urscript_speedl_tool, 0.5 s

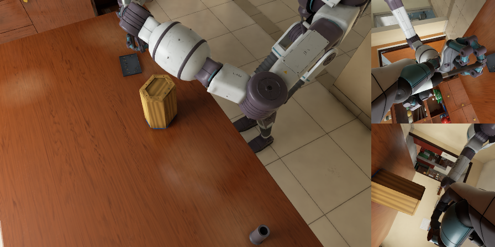R -207 762 873, -30 14 -94, 94 -11 -32, 0, tips 25 50 133, 28 65 134, 9 56 79. L -265 633 906, -81 42 41, -47 -6 -88, 0, tips 83 -119 97, 31 -46 94, 7 -40 77. Base. Camera 1008, 0 83 55, 100 -1 0

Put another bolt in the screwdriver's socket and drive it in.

speedl(in_tool([-0.001, 0.000, 0.003, 0.15, -0.02, 0.01]), a=5) # right
rq_move(255) # right
set_thumb([0.000, 0.000, 0.000]) # right
set_index([0.000, 0.000, 0.000]) # right
set_middle([0.000, 0.000, 0.000]) # right
speedl(in_tool([0.000, 0.000, 0.000, 0.00, 0.00, 0.00]), a=5) # left
rq_move(255) # left
set_thumb([0.000, 0.000, 0.000]) # left
set_index([0.000, 0.000, 0.000]) # left
set_middle([0.000, 0.000, 0.000]) # left
set_base([0.000, 0.000, 0.000])
